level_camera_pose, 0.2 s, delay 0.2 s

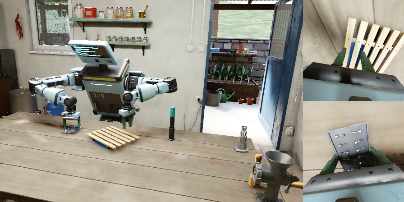R -573 672 1643, 0 100 0, -100 0 9, 96. L -150 589 1507, 0 100 0, -68 0 -74, 44. Base. Camera 691, 1 26 97, 100 -3 0
R357668661500600500400500509096 L463647627500600500432500426044 B500500500

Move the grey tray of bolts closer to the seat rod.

R358669661500600500400500507086
